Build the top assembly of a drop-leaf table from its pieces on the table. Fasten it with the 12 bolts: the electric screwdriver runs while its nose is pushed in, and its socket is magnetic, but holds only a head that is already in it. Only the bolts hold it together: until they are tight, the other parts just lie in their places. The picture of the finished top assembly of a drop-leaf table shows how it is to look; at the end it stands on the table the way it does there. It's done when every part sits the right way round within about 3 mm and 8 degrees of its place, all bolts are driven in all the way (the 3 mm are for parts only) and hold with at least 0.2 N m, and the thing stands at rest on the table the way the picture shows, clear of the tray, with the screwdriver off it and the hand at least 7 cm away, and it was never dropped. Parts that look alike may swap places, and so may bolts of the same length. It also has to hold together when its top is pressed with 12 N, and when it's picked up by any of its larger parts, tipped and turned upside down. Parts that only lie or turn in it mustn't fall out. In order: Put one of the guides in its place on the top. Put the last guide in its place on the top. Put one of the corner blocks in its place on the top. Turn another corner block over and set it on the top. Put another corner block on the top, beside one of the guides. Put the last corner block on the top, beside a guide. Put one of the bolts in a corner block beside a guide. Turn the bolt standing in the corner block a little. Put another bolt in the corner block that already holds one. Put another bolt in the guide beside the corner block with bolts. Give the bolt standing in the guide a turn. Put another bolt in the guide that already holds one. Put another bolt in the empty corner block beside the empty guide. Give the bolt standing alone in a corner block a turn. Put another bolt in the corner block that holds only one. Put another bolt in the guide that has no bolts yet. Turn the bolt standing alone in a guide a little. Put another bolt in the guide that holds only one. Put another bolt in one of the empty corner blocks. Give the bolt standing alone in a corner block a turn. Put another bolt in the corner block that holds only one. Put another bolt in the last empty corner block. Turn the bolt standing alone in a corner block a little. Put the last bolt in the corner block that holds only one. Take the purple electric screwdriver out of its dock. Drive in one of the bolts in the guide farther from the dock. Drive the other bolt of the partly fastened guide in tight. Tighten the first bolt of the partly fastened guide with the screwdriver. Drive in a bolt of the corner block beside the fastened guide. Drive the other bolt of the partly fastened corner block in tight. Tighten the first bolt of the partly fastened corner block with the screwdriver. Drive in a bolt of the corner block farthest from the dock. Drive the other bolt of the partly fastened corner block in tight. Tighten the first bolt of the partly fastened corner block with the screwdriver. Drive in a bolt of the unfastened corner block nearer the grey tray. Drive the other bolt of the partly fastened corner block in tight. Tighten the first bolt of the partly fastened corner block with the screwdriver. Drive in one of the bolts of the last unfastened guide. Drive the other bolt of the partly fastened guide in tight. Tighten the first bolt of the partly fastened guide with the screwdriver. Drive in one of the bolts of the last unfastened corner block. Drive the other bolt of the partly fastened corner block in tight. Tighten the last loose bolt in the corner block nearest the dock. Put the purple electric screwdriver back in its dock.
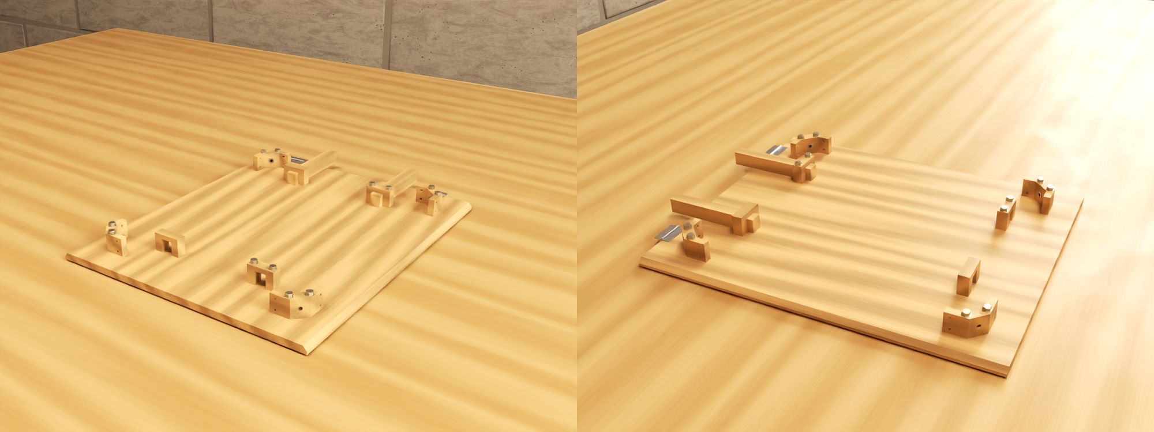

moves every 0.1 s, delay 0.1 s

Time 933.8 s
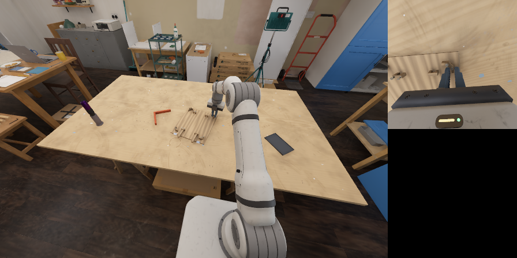C547 R538660432499600501591502459011e541561347 E510548

hold
hold
hold
hold
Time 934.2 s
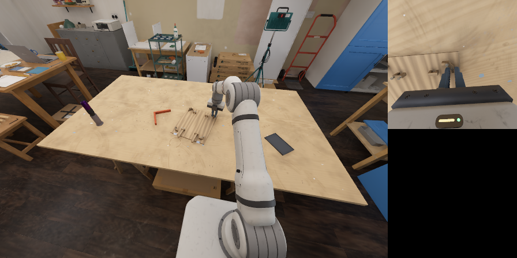C547 R538660432499600501591502459011e541561347 E510548

hold
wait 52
R499492499
R499482499
R494469493500501500500
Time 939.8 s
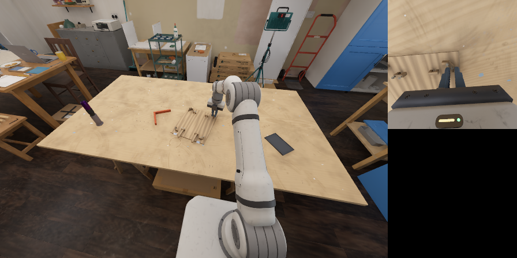C547 R538658432499600501591502459011e541561346 E510548

R487460486500503500500
R479455478500505500500
R475456472500506500500
R472459469499506500500
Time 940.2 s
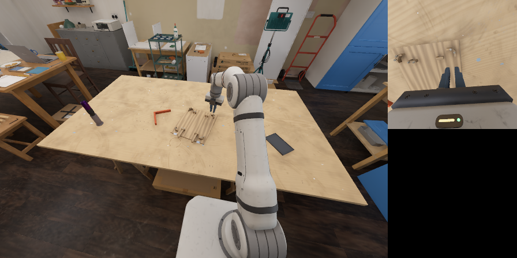C547 R533644427499600502590502456011e539551339 E510548

R471460469499506500500
R471460469499506500500
R471459469499506500500
R471459469499506500500
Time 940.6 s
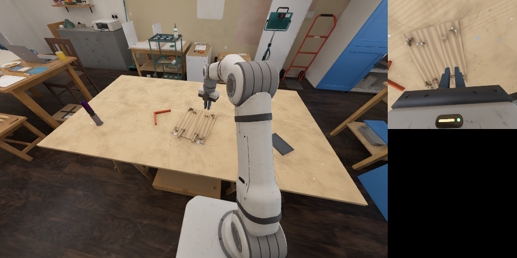C547 R520626413499600501585502447011e534538326 E510548

R471459470499506500500
R473460471499506500500
R474462472499506500500
R478470476498505500500
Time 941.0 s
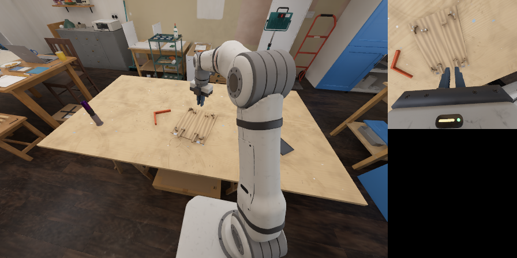C547 R509609401499600501580501440011e531529314 E510548

R484479483499503500500
R491489491
hold
R499499499
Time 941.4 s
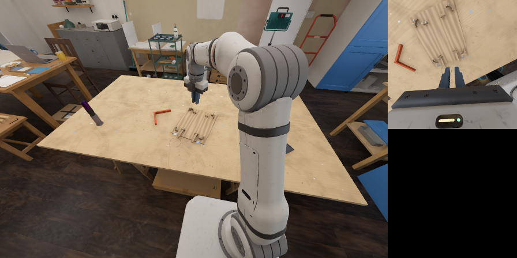C547 R503602394500600500578500437011e530525307 E510548

hold
hold
R500499500
R500495501e500496501
R500489500e500490501
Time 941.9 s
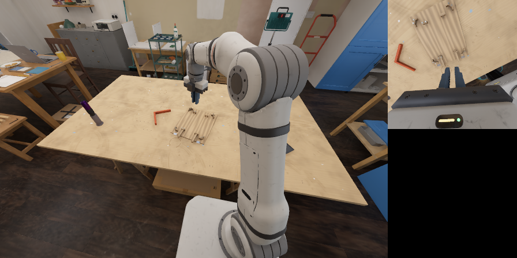C547 R503602394499600500578500437011e530525307 E510548

R501482500e500482501
R501477499e500476501
R500471500e500471501
R500468500e499467501
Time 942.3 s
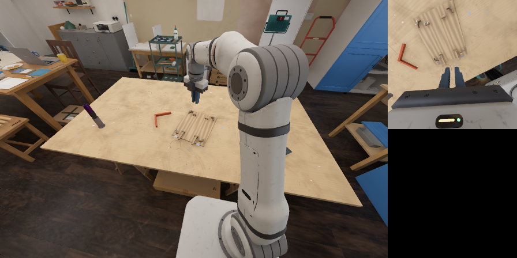C547 R503601395499600500578500437011e530525307 E510548

R500465500e499462502
R500464500e499458502
R500464500e499454503
R500466500e498451504
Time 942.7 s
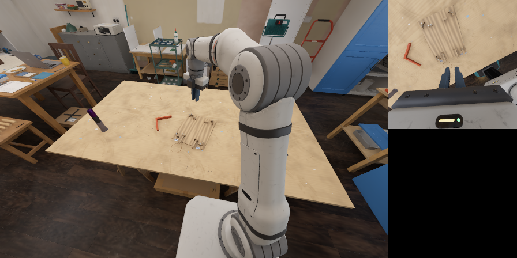C547 R503597394499600500578501437011e530526306 E510548

R500469500e498450505
R500473500e498451506
R500479501e498454507
R500486501e498461507
